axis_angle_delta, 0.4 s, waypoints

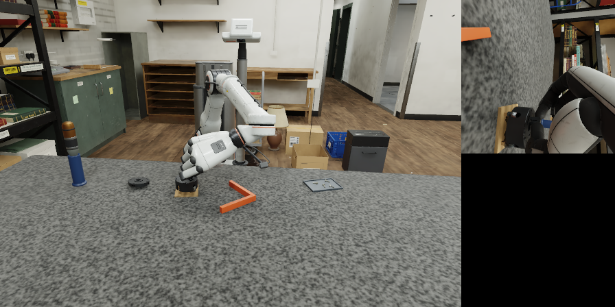R 608 31 64, -36 -66 -66, 83 -55 9, 0, tips 25 51 154, 27 80 156, 9 64 89, -14 61 79, -31 59 72. Base. Camera 1468 259 487, -93 -9 -36, -10 99 1

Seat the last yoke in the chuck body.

position: 0.1 0.2 0.0; rotation: -0.79 0.61 0.01 6.1; gripper: 0.0; thumb: 0.2 1.4 -0.6; index: 0.2 -1.3 -0.7; middle: 0.0 0.0 0.0; ring: 0.0 0.1 0.0; little: 0.1 0.0 0.0
base: 0.0 0.0 0.0
